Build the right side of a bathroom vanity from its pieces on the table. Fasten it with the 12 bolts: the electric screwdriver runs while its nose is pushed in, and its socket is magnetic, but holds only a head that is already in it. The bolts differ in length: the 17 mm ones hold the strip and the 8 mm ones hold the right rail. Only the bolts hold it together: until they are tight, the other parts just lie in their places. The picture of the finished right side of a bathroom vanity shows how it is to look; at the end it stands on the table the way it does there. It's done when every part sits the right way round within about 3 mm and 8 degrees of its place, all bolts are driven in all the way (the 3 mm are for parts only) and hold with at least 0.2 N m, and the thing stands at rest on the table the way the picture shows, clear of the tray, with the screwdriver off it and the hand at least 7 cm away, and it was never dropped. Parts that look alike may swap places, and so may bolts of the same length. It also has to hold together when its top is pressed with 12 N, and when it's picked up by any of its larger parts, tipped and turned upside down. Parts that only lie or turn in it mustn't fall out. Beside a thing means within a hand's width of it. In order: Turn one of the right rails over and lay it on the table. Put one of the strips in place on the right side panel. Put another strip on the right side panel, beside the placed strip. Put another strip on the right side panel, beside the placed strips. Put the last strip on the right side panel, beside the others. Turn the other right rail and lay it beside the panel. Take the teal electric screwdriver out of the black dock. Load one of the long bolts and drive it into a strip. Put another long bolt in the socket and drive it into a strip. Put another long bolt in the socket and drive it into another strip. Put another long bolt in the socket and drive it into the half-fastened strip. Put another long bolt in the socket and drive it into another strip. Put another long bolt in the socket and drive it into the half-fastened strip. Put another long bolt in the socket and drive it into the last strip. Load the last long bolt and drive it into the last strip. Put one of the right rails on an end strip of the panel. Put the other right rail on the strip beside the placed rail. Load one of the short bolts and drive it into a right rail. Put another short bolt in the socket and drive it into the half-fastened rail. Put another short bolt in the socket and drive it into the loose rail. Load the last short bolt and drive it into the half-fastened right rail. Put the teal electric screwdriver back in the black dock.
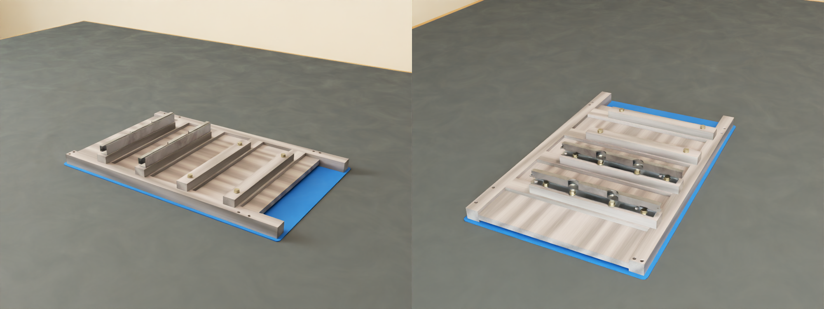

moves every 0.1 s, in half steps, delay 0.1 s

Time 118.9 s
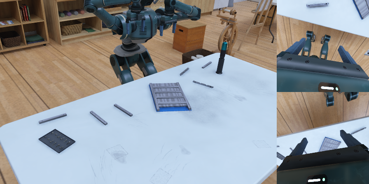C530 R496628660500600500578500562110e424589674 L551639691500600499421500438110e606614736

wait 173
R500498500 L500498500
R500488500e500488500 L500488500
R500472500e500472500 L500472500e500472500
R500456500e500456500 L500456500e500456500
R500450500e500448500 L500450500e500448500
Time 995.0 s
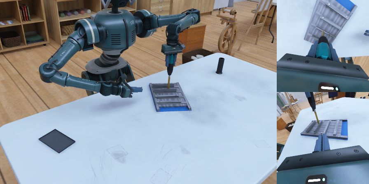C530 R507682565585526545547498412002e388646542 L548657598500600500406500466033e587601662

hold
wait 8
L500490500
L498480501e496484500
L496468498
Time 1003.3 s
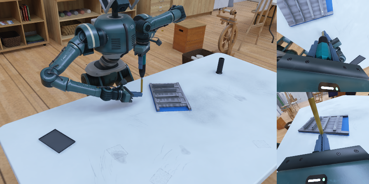C530 R507689565585526545547498412002e388653542 L505646565501600499466499406033e556588622

L499496498500460500500e490484503
L499496498500460500500
L499496498500462500500
L500498500500462500500
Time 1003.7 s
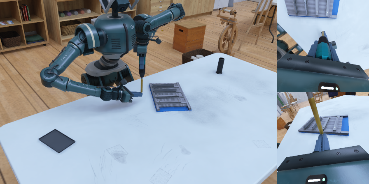C530 R507689565585526545547498412001e388653542 L505646565501600499495499400033e554586623

L500498500500462500500
L500498500500462500500
L499496498500462500500
L499496498500462500500
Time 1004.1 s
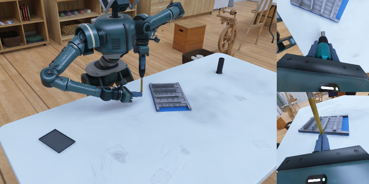C530 R507689565585526545547498412001e389653542 L505646564501600500523499403033e553584623

L500498500500462500500
L502500499498466501500e494486506
hold
L500498500500502500500
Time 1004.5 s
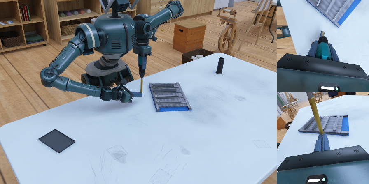C530 R507690565585526545547498412002e388653542 L506646564500600499549499413033e552582624

L500496500
hold
hold
L500496500
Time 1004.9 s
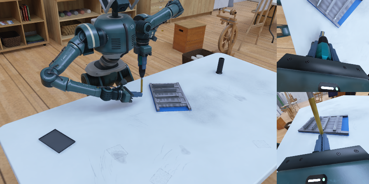C530 R507689565585526545547498412002e389653542 L506646564500600500548499412033e552582624

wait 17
R500502500498498501514
R500502500498498501507
R500502500500500500500
hold
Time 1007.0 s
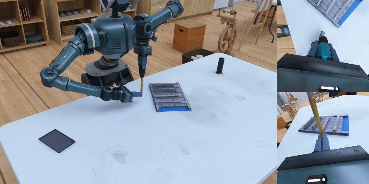C530 R507689565585526546548498412002e389653542 L506646564500600500548499412033e552582624

hold
hold
R496498498
R486494492
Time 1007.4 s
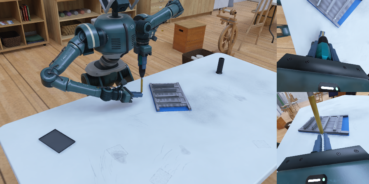C530 R507690565585526546548498412008e389653542 L506646564500600499548499412033e552582624

R476490484499500503500 L500496500
R470486478498500504500 L498494501
R462478464496500509500 L505494509
R455466445491500517500 L516496518
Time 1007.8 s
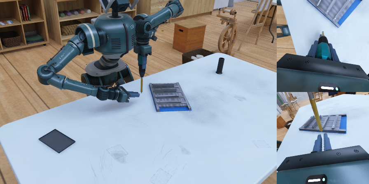C530 R502687561585529545548498412008e385650543 L506646564500600499548499412033e552581624

R451460431487500524500 L535500535
R448456426484500528500 L554506551
R445460424485500530500 L568510566
R444466422484500528500 L572512573e562500575
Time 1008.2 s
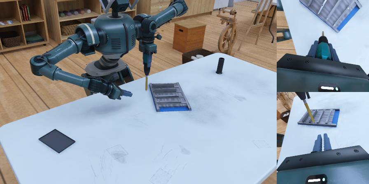C530 R491679546578548541548498412008e378637543 L514647572500600499548499412033e559581631

R448472429487500524500 L573512575
R456480442489500521500 L572512573
R468488459491500517500 L566512563
R483494475 L554512551e531512563
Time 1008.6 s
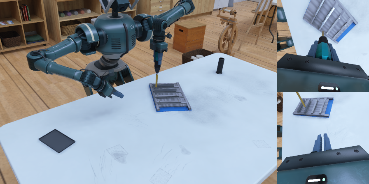C530 R480673532568564536548498412008e375631544 L530650588500600499548499412033e572582648

R494496490498498504500 L536512537
R498498497 L519512519
R500500500500500500500 L507514508
L501514502
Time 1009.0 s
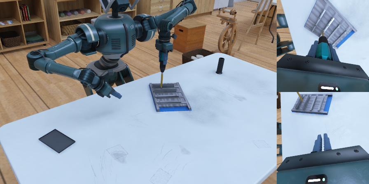C530 R479673530566566535548499412008e376631544 L537653595500600499548499412033e578586658

L500510500
L500504500
hold
hold
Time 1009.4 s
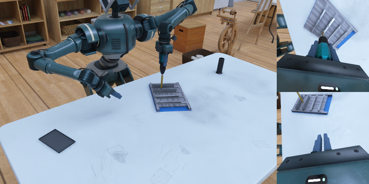C530 R479673530566566535548499412008e376631544 L537655595500600499548499412033e578586658

hold
hold
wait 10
L499500498
L499504498
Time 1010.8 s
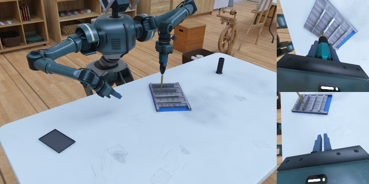C530 R479673530566566535548499412008e376631544 L537655595500600499548499412033e578586657

L499508498
L501506497
hold
L500498496
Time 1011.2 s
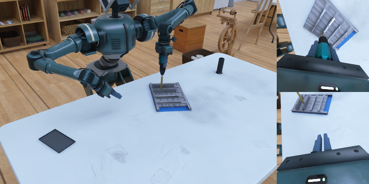C530 R479673530566566535548499412008e376631544 L537657594500600500548499412033e578587657

hold
hold
hold
L500500500
L500504500
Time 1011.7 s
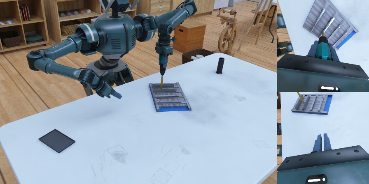C530 R479673530566566535548499412008e376631544 L537657594501600500548499412033e578587656

hold
hold
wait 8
L500500500
hold
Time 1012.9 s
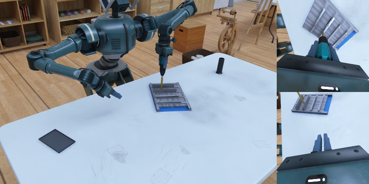C530 R479673530566566535548499412008e376631544 L537658594501600499548499412033e578587656

L498502501
L498502501
L497500499
hold
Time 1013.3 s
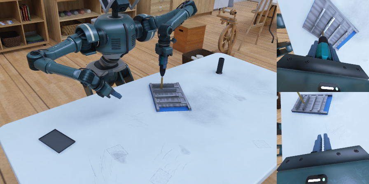C530 R479673530566566535548499412008e376631544 L537658594501600499548499412033e578587656

L501500502
L504500502
L504500500
L502500496
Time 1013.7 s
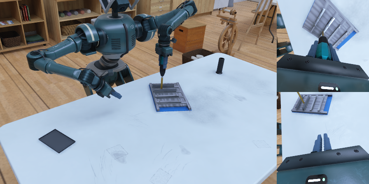C530 R479673530566566535548499412008e376631544 L537658594501600499548499412033e578588656

L497498499
L495498503
L497498502
L499498498
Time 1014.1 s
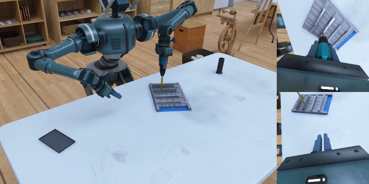C530 R479673530566566535548499412008e376631544 L537658594501600499548499412033e578587656

hold
hold
hold
hold
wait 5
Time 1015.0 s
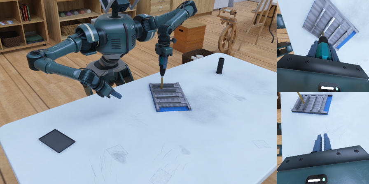C530 R479673530566566535548499412008e376631544 L537658594501600500548499412033e578587655

hold
L500502500
L500504500
L500508500
R500500500 L500512500
hold
L500508500
hold
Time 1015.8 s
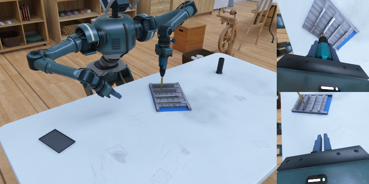C530 R479673530566566535548499412008e376631544 L537659594501600500548499412033e578588655

hold
hold
hold
hold
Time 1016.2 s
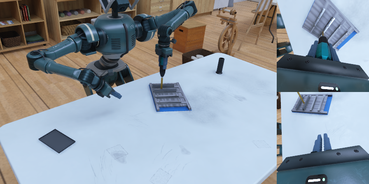C530 R479673530566566535548499412008e376631544 L537659594501600500548499412033e578588655

L499508498
hold
hold
hold
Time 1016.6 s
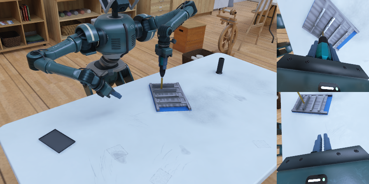C530 R479673530566566535548499412008e376631544 L537660593501600500548499412033e578588655

hold
hold
L500508500
hold
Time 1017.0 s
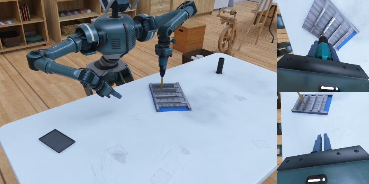C530 R479673530566566535548499412008e376631544 L537660593501600500548499412033e578588655

hold
hold
L501506502
hold
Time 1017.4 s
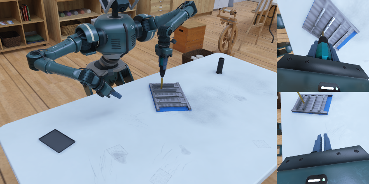C530 R479673530566566535548499412008e375631544 L537660594501600500548499412033e578588655

hold
L500506500
hold
hold
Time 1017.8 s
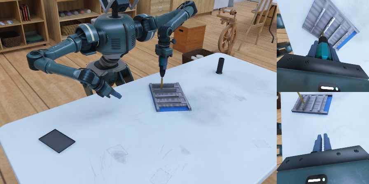C530 R479673530566566535548499412008e376631544 L537660594501600500548499412033e578588655

hold
L500506500
hold
hold
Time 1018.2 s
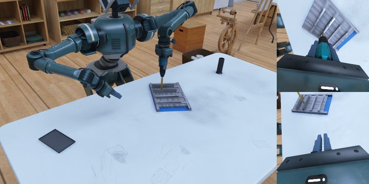C530 R479673530566566535548499412008e376631544 L537660594501600500548499412033e578588655

hold
L500504500498498501500
L500500500498494501500
L500498500500492500500
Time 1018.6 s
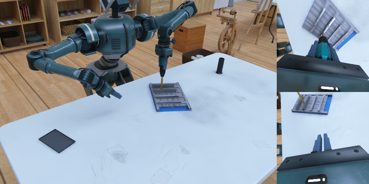C530 R479673530566566535548499412008e376631544 L537660594501600499549499413033e578588655

L499498498
hold
L500500500
L500500500498500501500
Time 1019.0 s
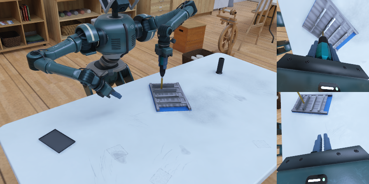C530 R479673530566566535548499412008e375631544 L537659594501600500552499414033e578588655

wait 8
L499498498
L499496498
L500494500
L500490500
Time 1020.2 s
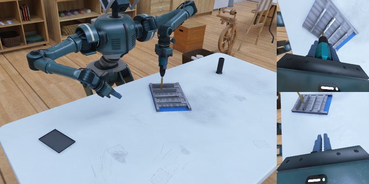C530 R479673530566566535548499412008e375631544 L537659594501600500552499414033e578588655

L499486498
L499488498
hold
hold
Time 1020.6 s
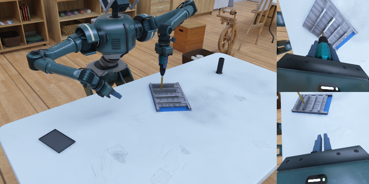C530 R479673530566566535548499412008e375631544 L537658593501600499552499414033e578587656

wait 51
L500492500
L500484500e496490505
L501472502
L501460502
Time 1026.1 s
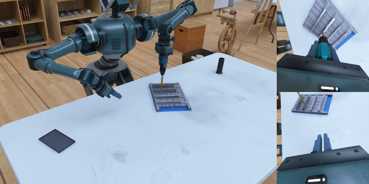C530 R479673530566566535548499412008e375631544 L537656593501600499552499414033e578586656

L502456499
L499462498
L499476498
L500488500
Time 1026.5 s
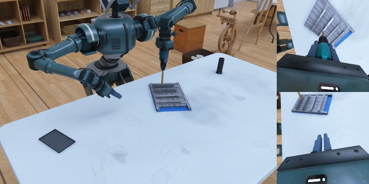C530 R479673530566566535548499412008e376631544 L537648593501600499552499414033e577584658

hold
hold
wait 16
L504498502
L512494509
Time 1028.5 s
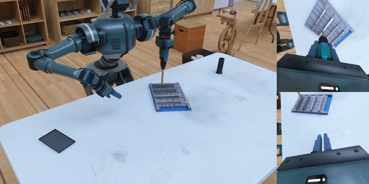C530 R479673530566566535548499412008e376631544 L537647593501600499552499414033e577584658

L530490522
L557482540e518510564
L578478556
L587476562
